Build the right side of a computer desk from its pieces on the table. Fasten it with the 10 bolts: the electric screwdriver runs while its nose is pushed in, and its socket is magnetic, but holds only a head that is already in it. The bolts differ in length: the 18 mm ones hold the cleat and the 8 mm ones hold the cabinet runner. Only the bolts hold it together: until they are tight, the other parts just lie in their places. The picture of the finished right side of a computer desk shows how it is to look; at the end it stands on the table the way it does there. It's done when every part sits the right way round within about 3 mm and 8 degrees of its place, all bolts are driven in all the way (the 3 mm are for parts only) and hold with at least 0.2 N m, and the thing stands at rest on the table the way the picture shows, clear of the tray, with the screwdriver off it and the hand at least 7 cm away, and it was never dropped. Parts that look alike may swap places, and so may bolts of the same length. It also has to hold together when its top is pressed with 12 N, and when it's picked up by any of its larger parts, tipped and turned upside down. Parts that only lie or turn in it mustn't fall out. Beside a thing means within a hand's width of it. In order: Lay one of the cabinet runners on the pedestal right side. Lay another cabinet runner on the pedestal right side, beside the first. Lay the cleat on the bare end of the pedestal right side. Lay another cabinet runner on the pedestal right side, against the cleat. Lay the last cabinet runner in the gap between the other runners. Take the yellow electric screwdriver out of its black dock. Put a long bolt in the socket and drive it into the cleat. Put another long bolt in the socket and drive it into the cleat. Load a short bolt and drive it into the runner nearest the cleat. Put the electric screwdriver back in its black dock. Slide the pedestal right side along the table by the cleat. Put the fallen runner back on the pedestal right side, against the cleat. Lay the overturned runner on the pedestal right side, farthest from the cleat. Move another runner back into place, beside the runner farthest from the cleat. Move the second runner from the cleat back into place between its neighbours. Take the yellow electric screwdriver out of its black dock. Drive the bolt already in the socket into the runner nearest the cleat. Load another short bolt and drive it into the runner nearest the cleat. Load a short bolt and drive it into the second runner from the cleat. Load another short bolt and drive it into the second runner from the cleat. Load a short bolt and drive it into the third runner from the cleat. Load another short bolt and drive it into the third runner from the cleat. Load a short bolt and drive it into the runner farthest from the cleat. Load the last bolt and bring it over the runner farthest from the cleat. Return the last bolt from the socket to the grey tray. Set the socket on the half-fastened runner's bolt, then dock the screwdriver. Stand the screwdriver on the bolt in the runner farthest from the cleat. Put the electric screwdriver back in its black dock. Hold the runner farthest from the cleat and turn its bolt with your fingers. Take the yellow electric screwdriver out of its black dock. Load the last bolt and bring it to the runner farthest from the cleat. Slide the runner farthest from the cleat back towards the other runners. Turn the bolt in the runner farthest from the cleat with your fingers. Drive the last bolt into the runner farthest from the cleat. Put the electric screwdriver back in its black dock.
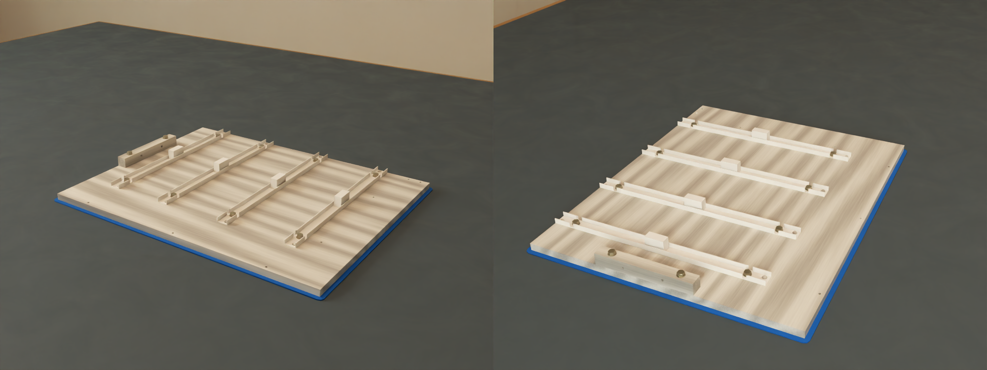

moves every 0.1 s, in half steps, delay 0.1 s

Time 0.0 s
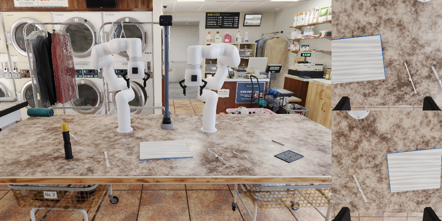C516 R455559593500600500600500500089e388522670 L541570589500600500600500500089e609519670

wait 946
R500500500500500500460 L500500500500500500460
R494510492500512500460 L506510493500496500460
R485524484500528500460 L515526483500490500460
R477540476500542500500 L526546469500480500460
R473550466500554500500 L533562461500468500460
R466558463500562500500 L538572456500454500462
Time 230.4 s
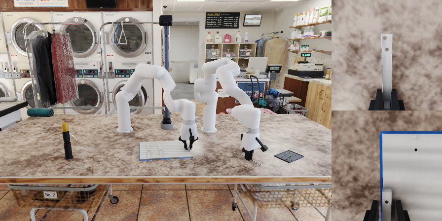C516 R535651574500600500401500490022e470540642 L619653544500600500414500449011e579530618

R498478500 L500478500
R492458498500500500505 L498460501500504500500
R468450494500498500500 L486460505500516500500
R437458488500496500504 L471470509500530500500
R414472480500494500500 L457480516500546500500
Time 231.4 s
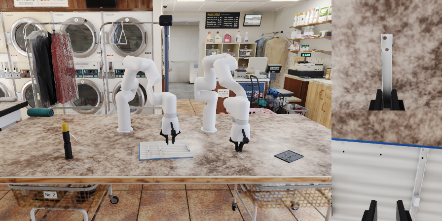C516 R504639568501600500402500481026e452526644 L604642549500600500400500504011e580522632

R393496483502494500500e457480508 L452494519502552500500
R398496489500492500500 L458492518500548500500
R394496488500492502500 L450494518500554500500
R395498490500492502500 L446494517500558500500
R398498497500492500500 L450496516502554500500
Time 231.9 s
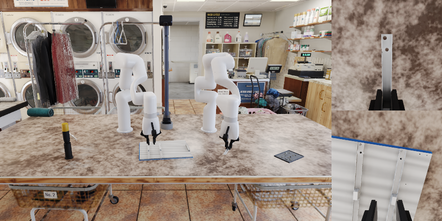C516 R475638564500600500403500474026e440520646 L590640554500600500415500553011e580519639

R395498498500494500500 L455494515500550500500
R397498501500492500500 L454496519500552500500
R402500506500492500500 L452494517500554502500
R395498509500492500500 L448496518502554500500
R397500515502492500500 L450498516500552500500
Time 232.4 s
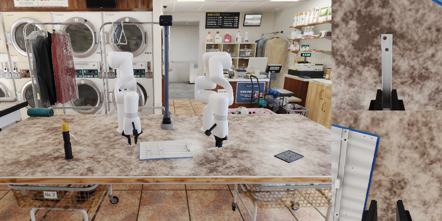C516 R446637565501600500406500467026e426517649 L577639559500600500452500588011e581517644

R401500516502492500500 L454498517500552500500
R409500518500492502500 L454500519500552500500
R428500517500494502500 L450500516500554500500
R438500515500496500500 L448502518502556500500
R445502515500496500500 L452500517502552500500
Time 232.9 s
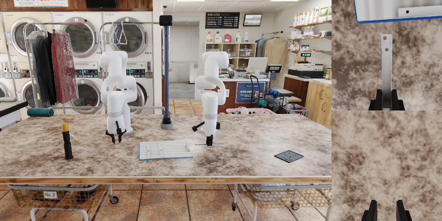C516 R423637570500600500408500460026e415515655 L564639564501600500502500600011e580517647

R438502517500496500500e468502519 L454500517500548502500
R427502529502494500500 L452502519500552502500
R409502535500492500500 L448504518500556500500
R407502541500492500500 L450502516500554500500
R410502545500492500500 L456504518500550500500
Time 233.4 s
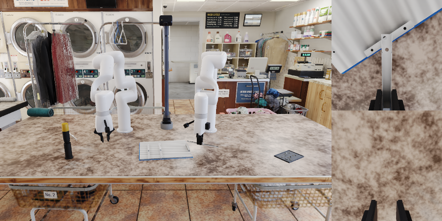C516 R402638577501600500411501455026e406516662 L550639569500600500550500587011e578516649

R409504551500492502500 L452504517500552500500
R408506553501492502500 L448504518500556500500
R412506554502492500500 L450504518500554500500
R414506557500492500500 L452504517500552500500
R414508561500492500500 L448506520500558502500
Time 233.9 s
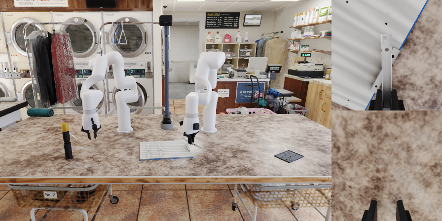C516 R377639591501600500415500448026e400518674 L537641574500600500586500551011e576517648

R419508560500492500500e491510535 L446506519500558502500
R415506565502494500500 L454508517500548500500
R420504564501494502500 L470504511500532500500
R419506568500492502500 L486502507500516500500
R421508569500492500500 L494500500500506500500
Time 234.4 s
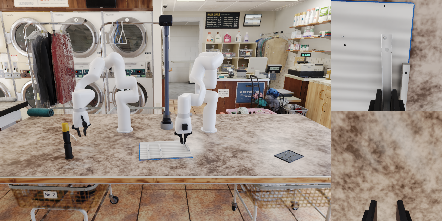C516 R355641609500600500419500442026e398520683 L526642578500600500599500511011e573517647

R419508568500494500500e491510520
R424506563500492500500
R433508561502494500500
R445508548501494502500
R460506535
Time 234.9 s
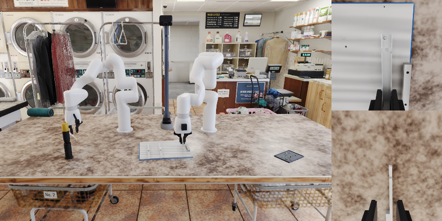C516 R335643626501600500423501436026e396523689 L526642578500600500599500510011e572518647

R474502522500498500500
R489502510
R495500503
hold
hold
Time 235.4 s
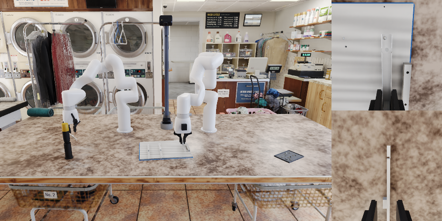C516 R330644630501600500424500435026e394524690 L526642578500600500599500510011e572518647

R500500500
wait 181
L500512500
L500528500
L502538500
L500534498500500502500e479508484
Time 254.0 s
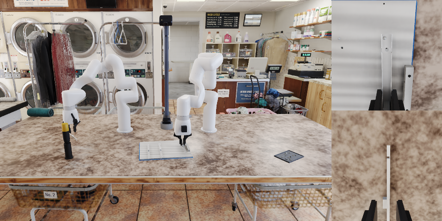C516 R330644630500600500424500435026e394524690 L526646578500600500599500510011e571518645

L500526500
L500516500
L500510500
L500508500
L500508500
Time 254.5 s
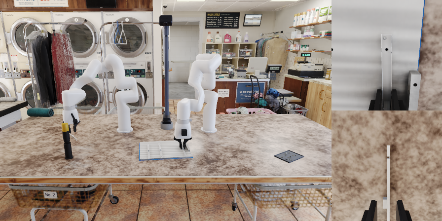C516 R330644631500600500424500435026e394524690 L526651577500600500599500510011e568520642

hold
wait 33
L500506500
L500502502500500502514
L500502502500500502511
L500502502500500500500
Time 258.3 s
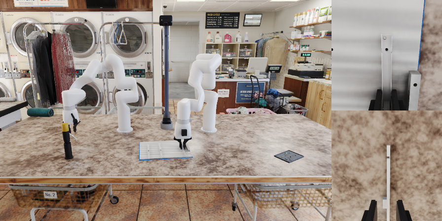C516 R330644630500600500424500435026e394524690 L526651577499600500599501510011e568520642

hold
hold
L502502500
hold
hold
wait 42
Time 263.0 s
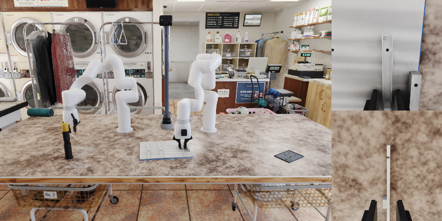C516 R330644630500600500424500435026e394524690 L526651578499600500599501510022e568520642

hold
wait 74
R497506505
R487514517
R480520524
R480522524
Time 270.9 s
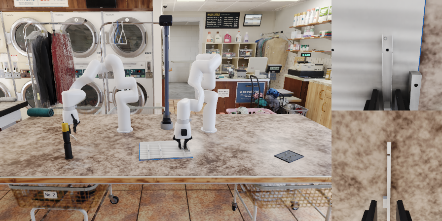C516 R328646633501600500424501435026e392525690 L526651578499600500599501510022e568520642

R485522517
R492520508
R500518500
R502518500
R500512500
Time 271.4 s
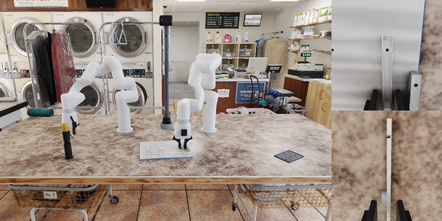C516 R326651636501600500424501435026e388527691 L526651578499600500599501510022e568520642

R500504498
R500500500
hold
R500500500500500500474
R500500500
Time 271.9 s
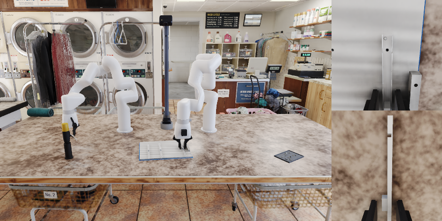C516 R326653636500600500424500435026e387528691 L526651578499600500599501510022e568520642

hold
hold
hold
hold
hold
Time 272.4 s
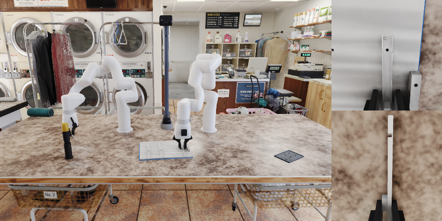C516 R326653636501600500424500435011e387528691 L526651578499600500599501510022e568520642

hold
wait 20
R500496500 L502498500
R500478500 L502482500
R507460498 L500460498500498500505
R533454486501504496500 L495448495499490504500
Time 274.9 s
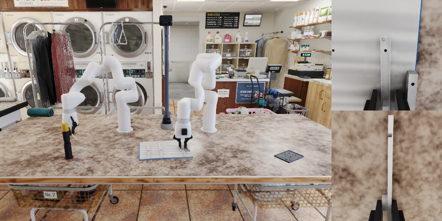C516 R326648636500600500424500435011e391526691 L526647578499600500599501511022e570519644

R562460474500508492500 L495452497501482504504
R581464465501510490500 L495462495502472507500
R591470465501510486500 L494470490502464509500
R594474464501510486500 L493476488505452512500
R594476464501510486500 L487472486506442516500
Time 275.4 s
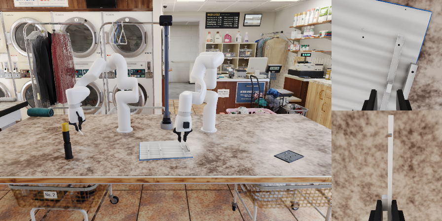C516 R345639628508600500420506441011e402523693 L525638576493600500594506535026e574517649

R596474462501510486500e513516538 L489470485508436517500
R596474462501512486500 L489472487511436515500
R594476464501512486500 L487472484511438515500
R596478462501510486500 L487472484513438516500
R594478464501510486500 L487472484516438517500
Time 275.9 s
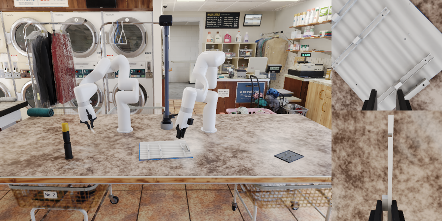C516 R371633618519598500415517450011e406526701 L521630572478598500556513582026e576516651

R596478462502510484500 L489470485518438517500
R596480462502512484500 L489472485518440517500
R596480462503512486500 L487474484521440516500
R596482462503510486500e475504494 L489474485525440517500
R593482459501510486500 L489474485525442517500
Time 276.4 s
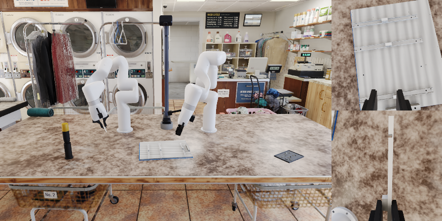C516 R397627608530595501413528459011e404528703 L518622568463593500499499600026e578516652

R595482460501510486500 L489474485527442517500
R594482462503510486500 L487472486529444518500
R597482460504512484500 L489472485531442516500
R597482460504512484500 L489474485533444517500
R597482460503510486500 L489474485535446517500
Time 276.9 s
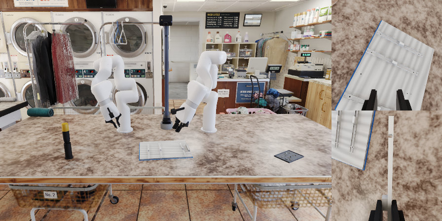C516 R422622598542591501414540470011e398526697 L515615564449586500450470581026e579516653

R597482460503510486500 L491476485537446518500
R596484462503510486500e485486447 L489476487537450516500
R596484462503510486500 L489476485539450516500
R595484460504512484500 L489474485541450517500
R593486459504510484500 L489478487539456516500
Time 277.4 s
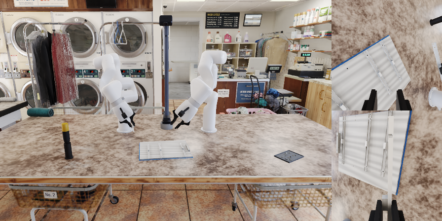C516 R449618588552586501416551479011e395521682 L512608560436577501428439532026e579516651

R588488462503510486500 L490480489531466514500
R577488466503508488500 L494488492523476508500
R563490472502506490500 L497494495511486505500
R549492477502506492500
R556494475504508493500
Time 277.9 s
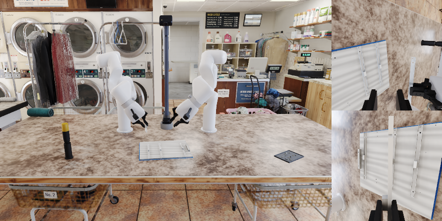C516 R469615579560580501421560487011e401517667 L511605558429571500429429500026e579516650

R569492470504508491500
R583492467505506489500
R587492464505508487500
R584492468505508487500
R569492472504508491500
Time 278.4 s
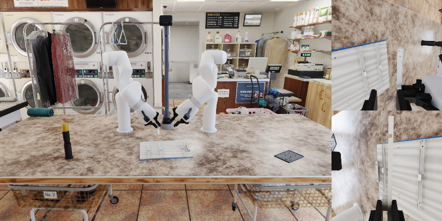C516 R490613571567574501426567496011e415515656 L511605558429571500429429500026e579516650

R551494478504506493500
R534496488501502494500
R515498491
hold
hold
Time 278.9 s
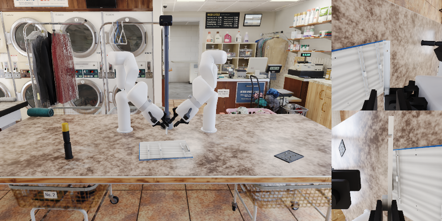C516 R500612567571570500430571500011e426516652 L511605558429571500429429500026e579516650

hold
hold
hold
R500500500
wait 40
L498500500
L488510499
L477522500
L470530505502500499500
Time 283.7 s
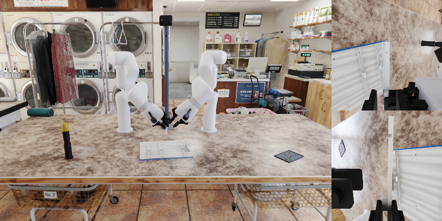C516 R500612567571570500430571500011e426516652 L509606558429571500429429500026e578516649

L471528501
L475524500
L484518500
hold
L498502501
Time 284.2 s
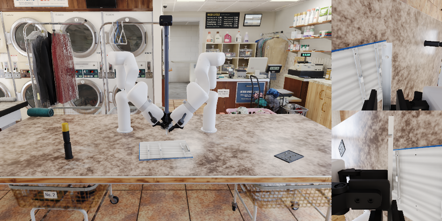C516 R500612567571570500430571500011e426516652 L503612558430571500429430499026e574518645

hold
hold
L500500500500500500474
hold
hold
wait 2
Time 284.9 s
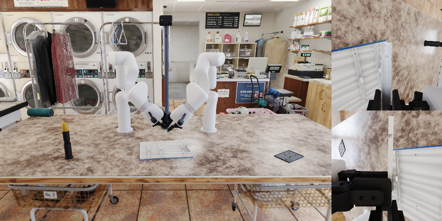C516 R500612567571570500430571500011e426516652 L503612558430571500429430499012e574518645

hold
hold
hold
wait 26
R500500500500500500515
hold
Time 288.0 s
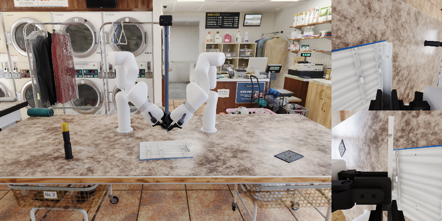C516 R500612567571570500430571500011e426516652 L503612558430571500429430500011e574518645

hold
hold
hold
hold
hold
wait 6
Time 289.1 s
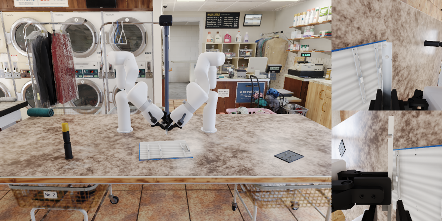C516 R500612567571570500430571500026e426516652 L503612558430571500429430499011e574518645

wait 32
R498500500
R488488499
R473472499500502500519
R450456496503504503500
R433452497507506506534
R418452492510510509500
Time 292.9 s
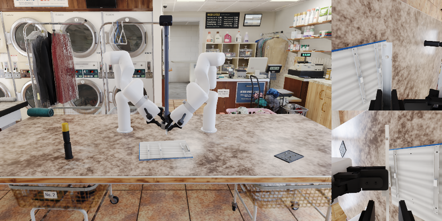C516 R492605566570571500429570502037e419515655 L503612558429571500429429499011e574518645

R410462490515514514500 L500500500498502500500
R404466488516518517500e459504525 L501506504487512495500
R402468490516520517500 L502512509474526489500
R400472487516520518500 L503516513464540487500
R402474488516518518500 L505518514460548486500
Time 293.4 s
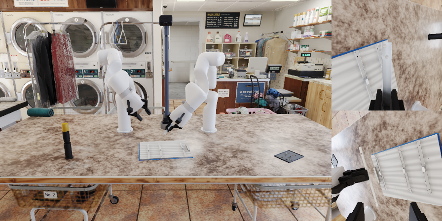C516 R464595564559581499422557525060e405516664 L503615560434575500427436524011e574518646

R398476487516520518500 L504520516459552483500
R398480487514522518500 L504520517459552481500
R398484489514522518500 L506520516461552482500
R394484488514522518500 L504522516463556482500
R396488486514522518500 L504522516465556483500
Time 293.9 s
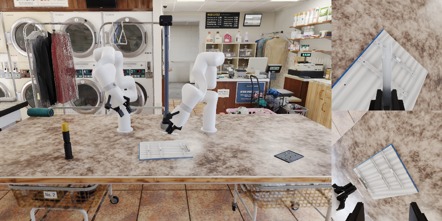C516 R439590561547588499421542545060e404516667 L505620563446584500442463573011e574517647

R402490488512522517500 L504522516469556484500
R414494489509520515500 L504522516469558484500
R428496490507516512500e503500488 L505522514471558482500
R442500494507514512500 L504522516473558483500
R446498493505514512500 L504522516475560483500
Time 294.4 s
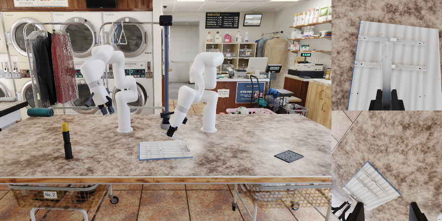C516 R416588558535594500427527563060e407516664 L506626567460592500488495599011e573517647

R436502492505516512500 L504522516477560484500
R416504489507520514500 L506522516479560484500
R402506488506524516500 L506522516482562483500
R402510488506524516500 L504524516484562483500
R396514486506526518500 L504524516485564484500
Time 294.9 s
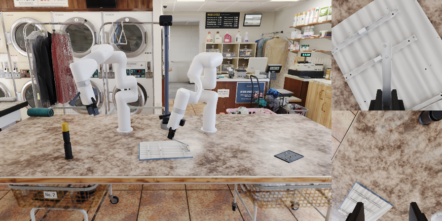C516 R394589555522597500437514577060e411515658 L507632572475597500546512588011e571518646

R401516485504524517500 L504524516488562483500
R400520487504524517500 L504522516488564483500
R402520490502524517500 L505522514490564483500e483504496
R412522488500522516500 L507524514494564484500
R426522492500520515500 L505522514496562484500
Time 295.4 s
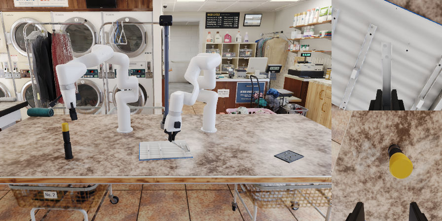C516 R364595552505600500457502590060e417518642 L509639576492600501592507538011e567519644

R448516493499514510500 L504518509497550487500
R466510496499508506500 L502514509498534491500
R480504497499504504500 L501506504499518496500
hold
hold
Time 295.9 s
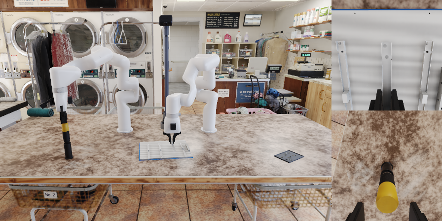C516 R356598551500600500464500593060e418520637 L509642578499600500599501510011e566520643

hold
L500500500
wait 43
L500514500
L500530500
L501538502
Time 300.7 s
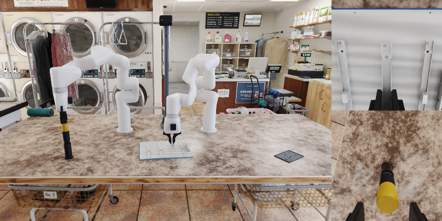C516 R356597551500600500464500593060e418520637 L509644578499600500599501510011e564521641

L500532498
L502524499
L502514500
L498508500
L500510500
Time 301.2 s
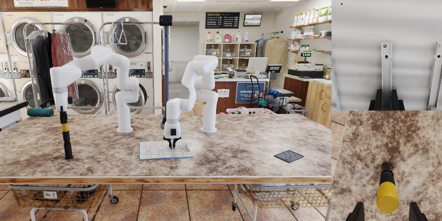C516 R356597551500600500464500593060e418520637 L510650578499600500599501510011e562523639

hold
L502508500498500500500
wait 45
L502506500
L502502500
L502502500500500500514
L502500500500500500511
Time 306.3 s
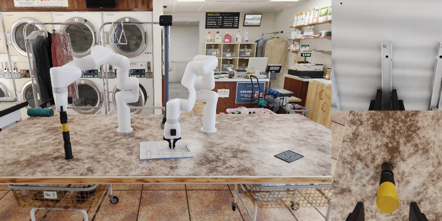C516 R356597551500600500464500593060e418520637 L509651578499600500599501510011e562523638

hold
L500500500
hold
hold
hold
